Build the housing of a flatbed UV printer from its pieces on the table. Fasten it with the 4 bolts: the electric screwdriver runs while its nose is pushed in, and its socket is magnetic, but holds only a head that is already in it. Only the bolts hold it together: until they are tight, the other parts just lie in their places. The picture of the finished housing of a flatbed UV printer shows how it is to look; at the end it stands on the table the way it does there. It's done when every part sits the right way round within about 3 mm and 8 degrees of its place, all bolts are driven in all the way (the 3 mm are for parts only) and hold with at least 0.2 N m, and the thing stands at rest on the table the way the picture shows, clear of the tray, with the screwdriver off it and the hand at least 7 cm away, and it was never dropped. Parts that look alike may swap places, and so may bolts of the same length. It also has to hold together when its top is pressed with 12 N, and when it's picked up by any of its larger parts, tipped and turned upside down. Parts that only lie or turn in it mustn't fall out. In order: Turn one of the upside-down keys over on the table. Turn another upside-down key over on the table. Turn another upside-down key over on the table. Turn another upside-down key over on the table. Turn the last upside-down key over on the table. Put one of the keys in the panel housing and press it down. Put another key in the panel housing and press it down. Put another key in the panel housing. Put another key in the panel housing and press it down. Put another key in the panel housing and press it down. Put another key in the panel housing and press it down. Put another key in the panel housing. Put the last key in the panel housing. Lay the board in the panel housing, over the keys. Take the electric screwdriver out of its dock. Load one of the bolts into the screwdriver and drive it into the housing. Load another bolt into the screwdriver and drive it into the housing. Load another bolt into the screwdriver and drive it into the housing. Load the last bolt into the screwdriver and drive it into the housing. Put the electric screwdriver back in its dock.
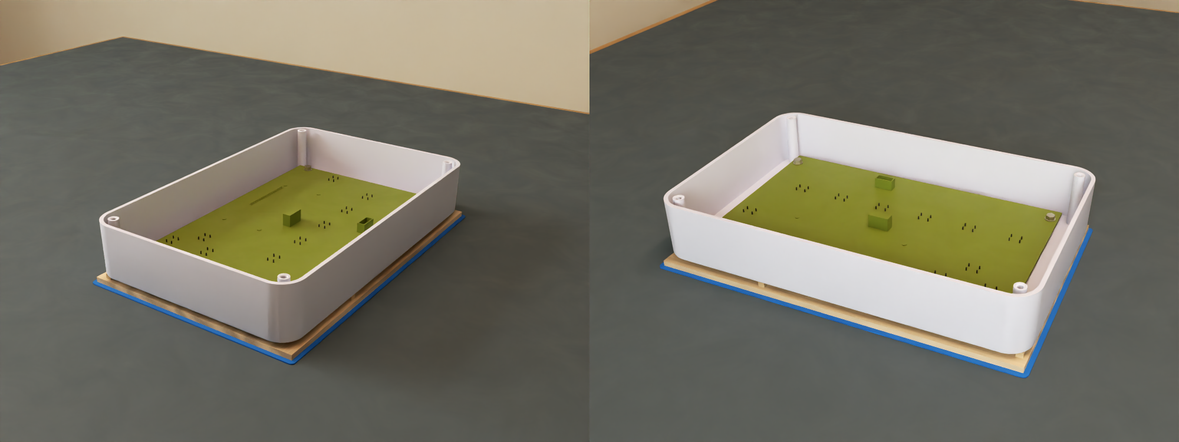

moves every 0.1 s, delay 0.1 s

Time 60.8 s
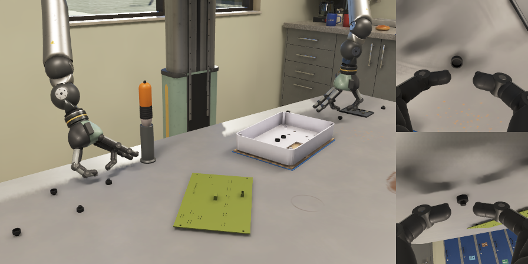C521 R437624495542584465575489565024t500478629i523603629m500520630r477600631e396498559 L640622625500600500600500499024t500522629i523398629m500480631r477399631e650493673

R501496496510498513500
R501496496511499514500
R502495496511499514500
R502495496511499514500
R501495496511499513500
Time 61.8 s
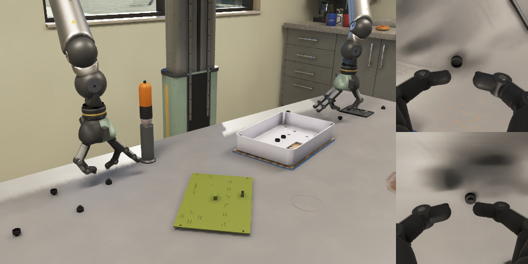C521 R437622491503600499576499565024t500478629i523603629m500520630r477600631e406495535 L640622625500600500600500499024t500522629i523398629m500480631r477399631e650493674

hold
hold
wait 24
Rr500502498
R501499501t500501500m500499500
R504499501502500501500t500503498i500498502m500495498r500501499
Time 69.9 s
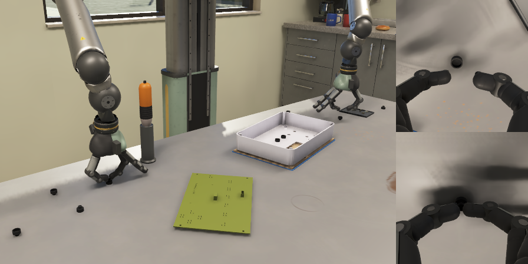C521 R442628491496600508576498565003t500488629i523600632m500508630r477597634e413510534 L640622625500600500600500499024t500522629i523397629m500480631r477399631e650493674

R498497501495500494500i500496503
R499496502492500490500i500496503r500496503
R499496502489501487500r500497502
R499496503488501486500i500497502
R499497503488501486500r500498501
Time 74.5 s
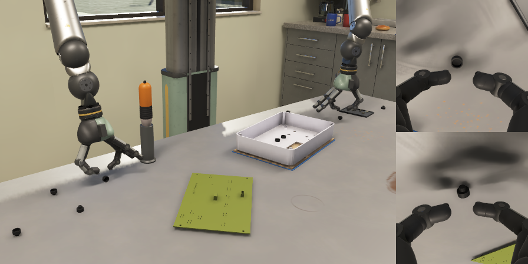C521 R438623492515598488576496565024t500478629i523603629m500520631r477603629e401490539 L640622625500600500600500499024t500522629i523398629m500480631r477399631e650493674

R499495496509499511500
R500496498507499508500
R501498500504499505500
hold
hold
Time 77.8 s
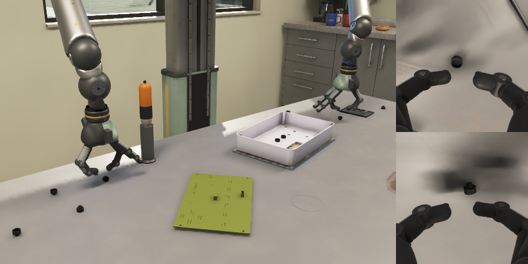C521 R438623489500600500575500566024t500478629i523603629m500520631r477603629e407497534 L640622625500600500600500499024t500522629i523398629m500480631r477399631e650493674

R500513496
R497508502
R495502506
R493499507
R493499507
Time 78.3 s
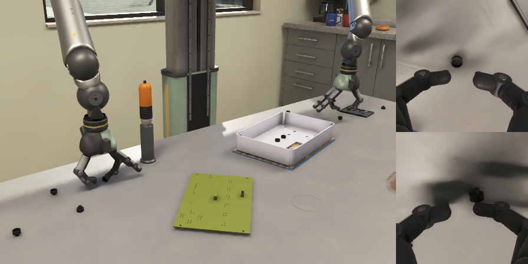C521 R436628489500600500575500566024t500478629i523603629m500520631r477603629e409503535 L640622625500600500600500499024t500522629i523398629m500480631r477399631e650493674

R494499506
R495499506
R495497506
R495495505
R497492505
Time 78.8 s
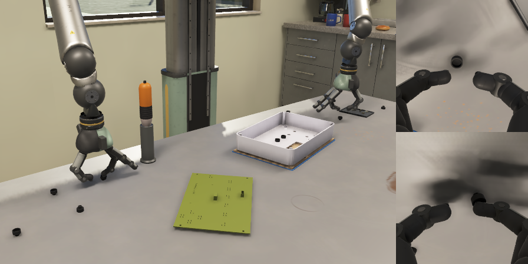C521 R433627492500600500575500566024t500478629i523603629m500520631r477603629e407500536 L640622625500600500600500499024t500522629i523398629m500480631r477399631e650493674

R501490505
R503487506
R504487507
R504491504
hold
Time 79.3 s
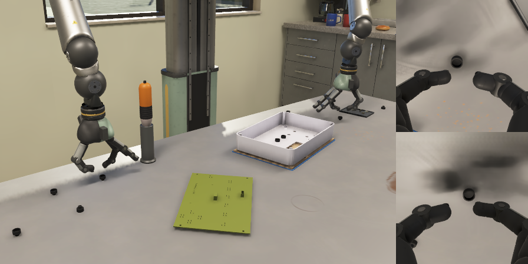C521 R435622494500600500575500566024t500478629i523603629m500520631r477603629e406492533 L640622625500600500600500499024t500522629i523397629m500480631r477399631e650493674

hold
R499499501
hold
hold
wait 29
R499493501 L500493501
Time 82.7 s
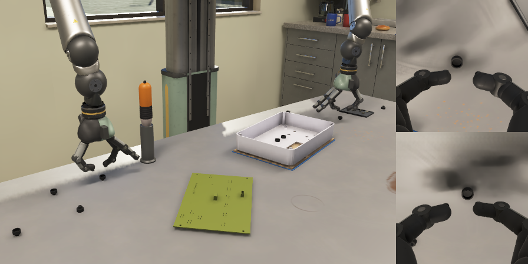C521 R435622494500600500575500566024t500478629i523603629m500520631r477603629e406492533 L640622625500600500600500499024t500522629i523398629m500480631r477399631e650493674

R498482500 L500483501
R500479491501500501500t500501500m500498499 L501479511501501500500t500499500m500502499r500499499
R500483475t500503499i500498501m500495498r500497502e502508499 L504483529501503501500t500497499i500502502m500505498r500501500
R498488465502500501500t500506497i500496503m500490495r500494505e502532508 L505489538501503501500t500495498i500505504m500509496r500504503
R497495468t500510495i500494505m500485492r500494505e508542506 L504496537501503500500t500492496i500507506m500512494r500505504
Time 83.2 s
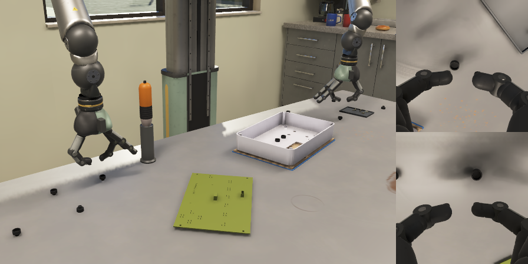C521 R434614486499600501575500566020t500480629i523601631m500517630r477601631e407486530 L642614633500600501600500497020t500520628i523398630m500483629r477401633e649488681

R499500470502500501500t500510495i500494505m500485492r500494505e515541500 L505500533501503500500t500493497i500507505m500509496r500505504
R499502469502500502500t500507498i500494505m500493498r500494505 L505502533502503500500t500501502i500496496m500495504r500492493
R499502466502500502500t500497504i500499501m500509507r500499501e529531485 L505501534502503500500r500489491
R499501464502500502500i500508494r500508493 L505501537502503500500i500493494
R500503466502501502500t500497503m500508505r500508493 L506501541501503500500t500501501m500498501
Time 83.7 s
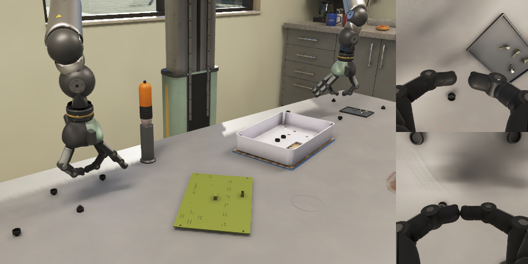C521 R433614468497600506575498566004t500487627i523595635m500509627r477594636e416506528 L645614651500600504600500491014t500517628i523400631m500485630r477401632e644483694

R499505468r500507494 L508501546501504500500r500498498
R500509476501500501500 L508501551502504500500t500498500
R500513488 L508501552502504500500t500496499i500501501m500503499r500501501
R500513496 L508503549502504500500t500494498i500504504m500507497r500502502
L506506542502504500500t500492496i500506505m500511494r500504504
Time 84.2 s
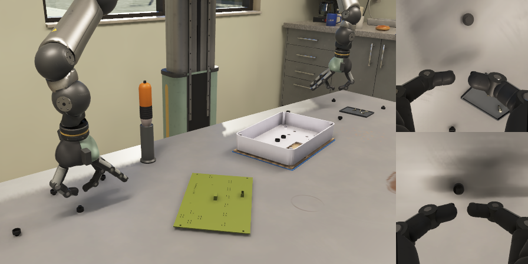C521 R433620456496600509576497565011t500485629i523602629m500513630r477603629e437513515 L649615677500600508599501484012t500515628i523398630m500485630r477399631e637478707

L504510530501503500500t500493496i500506505m500511494r500507506
L502514515t500503502i500497497m500496503r500497497
L499514504
L499508499t500505503
R499500501
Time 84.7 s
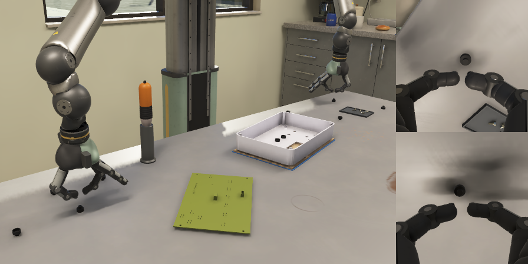C521 R433621456496600508576498565011t500485629i523603629m500513630r477603629e439514514 L651621688500600509598502480007t500513628i523399630m500488630r477399631e637478707

hold
hold
hold
hold
hold
hold
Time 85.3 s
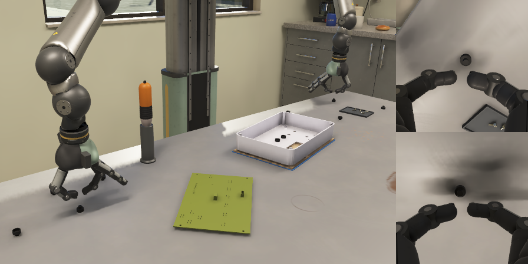C521 R433621456496600508576498565011t500485629i523603629m500513630r477603629e439514514 L651621688500600509598502480011t500515629i523398629m500487630r477398629e637479706

hold
hold
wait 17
L500504502
L501511503
L502514503
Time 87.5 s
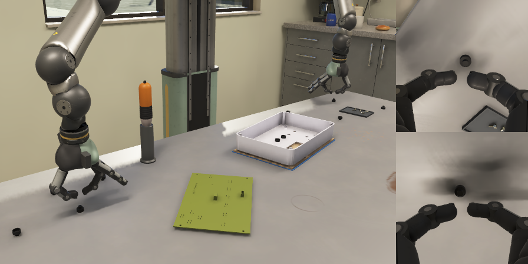C521 R433621456496600508576498565011t500485629i523603629m500513630r477603629e439514514 L651623688500600509598502480011t500515629i523398629m500487630r477398629e638479706

L501513503
L501511502
L500509501
L500505501
hold
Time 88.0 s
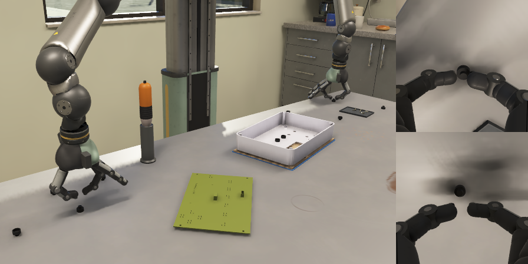C521 R433621456496600508576498565011t500485629i523603629m500513630r477603629e439514514 L652629689500600509598502480011t500515629i523398629m500487630r477398629e640484701

hold
Lt500497500m500502500
Lt500494500m500505500
hold
Lm500505500
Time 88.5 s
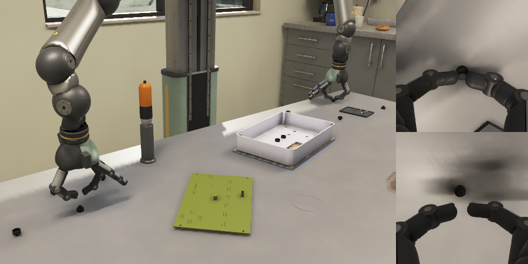C521 R433621456496600508576498565011t500485629i523603629m500513630r477603629e439514514 L652629689500600509598502480005t500512629i523398629m500489631r477398629e640484701

Lt500500499m500502499
Lt500499498i500504503m500504497r500504504
L499500501499500501500i500506505r500506505
L499499501496500502500t500497499i500506505m500504498r500506505
L500497502492499502500i500505504r500506505
R500499501 L500496503488499503500i500506504r500506505
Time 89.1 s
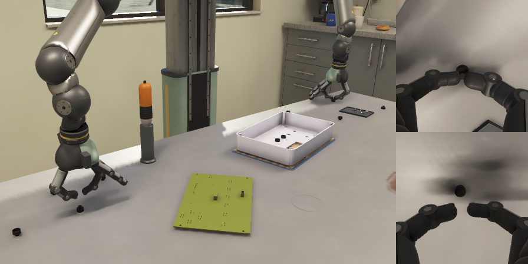C521 R433621456496600508576498565011t500485629i523603629m500513630r477603629e439514514 L651629689499600507598503480003t500511628i523403633m500491630r477403634e640484701

L500496503485499505500i500506504
L501497503483499506500i500505504r500501501
L501498502482499506500i500504503
L501499502482499505500i500505503
L500499503483499505500
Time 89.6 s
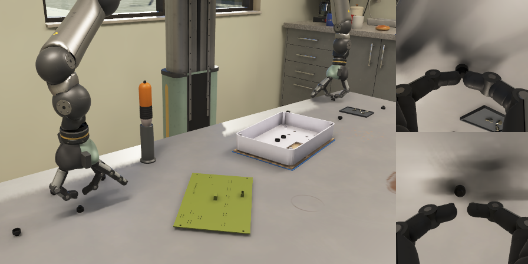C521 R433621456496600508576498565011t500485629i523603629m500513630r477603629e439514514 L652627689490597479598507481002t500511629i523410639m500491630r477407637e638483705

L501499503483499505500t500498498e498522496
L501500503483499506500
L500501504484498506500
L499501502486498505500
L498501502490499503500
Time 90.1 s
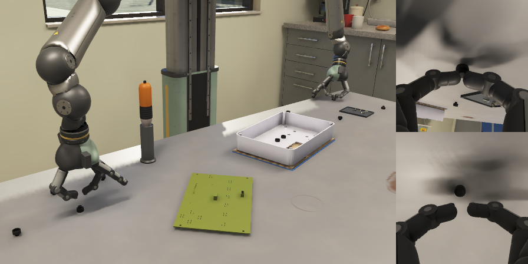C521 R433621456496600508576498565011t500485629i523603629m500513630r477603629e440513514 L652627689480585450598512481002t500510629i523414641m500491630r477407637e636496702

L498501504494500501500
L499503506497500500500t500498499
L501504508
L501504508499499500500
L501504507t500499499m500503499
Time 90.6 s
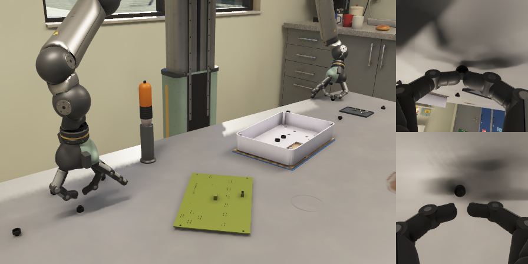C521 R433621456496600508576498565011t500485629i523603629m500513630r477603629e440513514 L652629693478578442597513481002t500510628i523414641m500491630r477407637e627512704

L500502505t500499500m500501500
Lt500501500m500499500
hold
Lt500502500m500498500
Lt500502500m500498500
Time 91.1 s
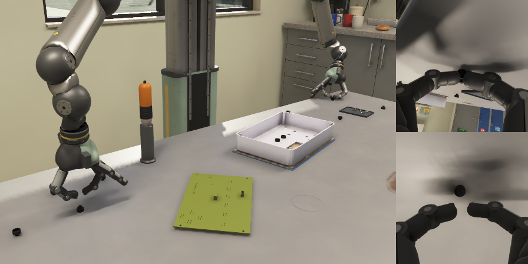C521 R433621456496600508576498565011t500485629i523603629m500513630r477603629e440513514 L652629694478578441597514481003t500511628i523413640m500490630r477407637e625513705

Lt500504500m500496500
Lt500508500i500494496m500493500r500496497
Lt500509500i500491494m500492500r500494495
Li500491494r500495496
Li500491493r500496496
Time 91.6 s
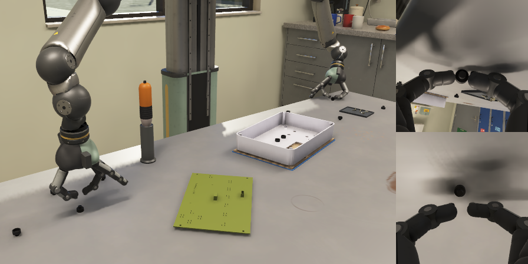C521 R433621456496600508576498565011t500485629i523603629m500513630r477603629e440513514 L652629694478578442597513481016t500518628i523409637m500484630r477404635e625513705

Li500493495r500496497
Li500495496r500496496
Li500497498r500496496
hold
Li500499499r500495496
hold
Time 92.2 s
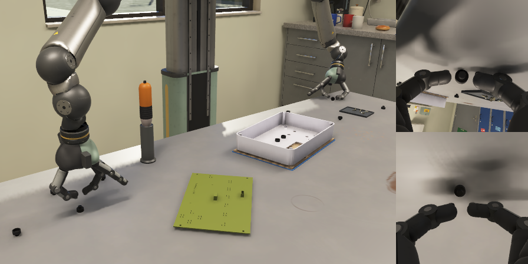C521 R433621456496600508576498565011t500485629i523603629m500513630r477603629e440513514 L652629694478578441597513481024t500522628i523397629m500480631r477403634e625513705

hold
L500498500i500498498
L501492499501500500500r500498498
L502488498503501499500
L502490498506501497500
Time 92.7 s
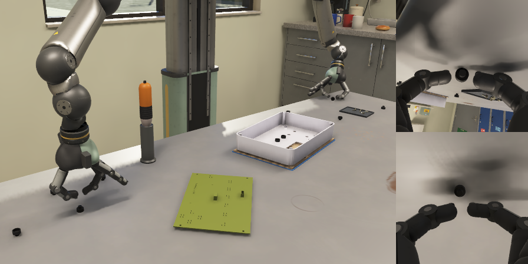C521 R433621456496600508576498565011t500485629i523603629m500513630r477603629e440513514 L653627694478579442597513481024t500522628i523400631m500480631r477399630e630507704

L501494499508500496500r500498498
L500496500510500496500i500497497
L500496499513501495500r500497497
L499495498516501494500
L498495496517501494500
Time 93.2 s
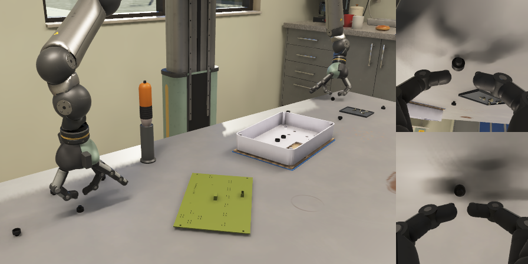C521 R433621456496600508576498565011t500485629i523603629m500513630r477603629e440513514 L654625693485589456598508482024t500522628i523400631m500480631r477399631e638490703

L499495495516502495500
L501496495516502495500
L502496495516501494500
L502496496515501495500
L501497497513501496500
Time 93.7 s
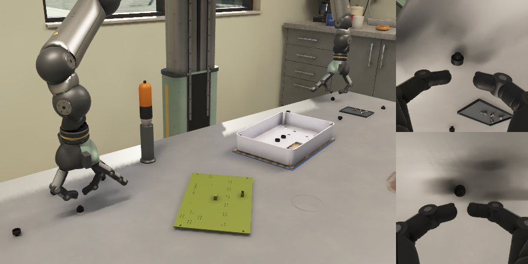C521 R433621456496600508576498565011t500485629i523603629m500513630r477603629e440513514 L654623691496599488598502481024t500522628i523400631m500480631r477399631e636478708

L501498498510501496500
L501499499506500498500
L500499499
hold
hold
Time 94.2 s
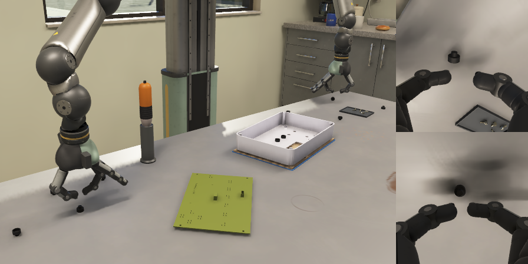C521 R433621456496600508576498565011t500485629i523603629m500513630r477603629e439513514 L655622690499600500598501481024t500522628i523400631m500480631r477399631e637478708

L500500501
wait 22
L501503498
L503509494
L503514494
L502514497
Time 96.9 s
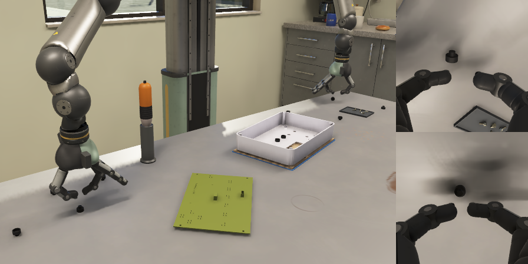C521 R433621456496600508576498565011t500485629i523603629m500513630r477603629e439513514 L655624689499600500598501481024t500522628i523400631m500480631r477399631e638479706

L501510501500500499500
L501504506
L501500509
L501499510
L501499509
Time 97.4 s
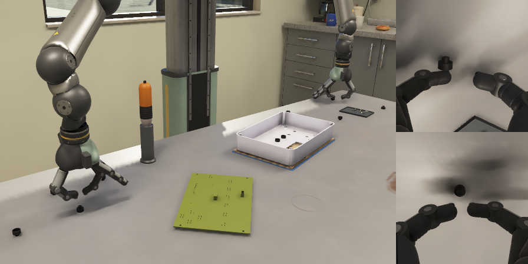C521 R433621456496600508576498565011t500485629i523603629m500513630r477603629e439513514 L657628690500600500598500481024t500522628i523400631m500480631r477399631e639483703

L502499509
L501499508
L501498507
L499494505
L496490504
